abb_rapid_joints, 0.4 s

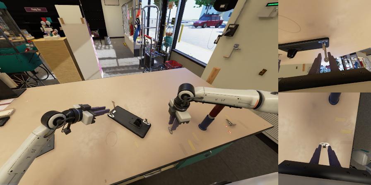R joints 75 63 -90 115 -102 81 -32, 395 -288 59, 0 0 -100, -99 10 0, 28. L joints 27 32 -30 102 -125 56 165, 578 91 105, 55 -59 -59, 73 68 0, 28. Torso joints 347. Base. Head -14 40. Camera 152 -21 566, 75 -19 -64, -25 -97 0
T_ROB_R: MoveAbsJ [74.8,63.5,-89.9,114.9,-101.8,81.0,-31.9], vmax, fine, tool0;
T_ROB_R: g_MoveTo 28.0;
T_ROB_L: MoveAbsJ [27.1,31.5,-30.5,101.8,-125.0,55.6,164.5], vmax, fine, tool0;
T_ROB_L: g_MoveTo 27.6;
Set_torso [346.7];
Set_base [0.0,0.0,0.0];
Set_head [-14.3,39.7];

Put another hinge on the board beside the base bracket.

T_ROB_R: MoveAbsJ [71.9,62.7,-91.1,113.4,-104.6,78.0,-31.8], vmax, fine, tool0;
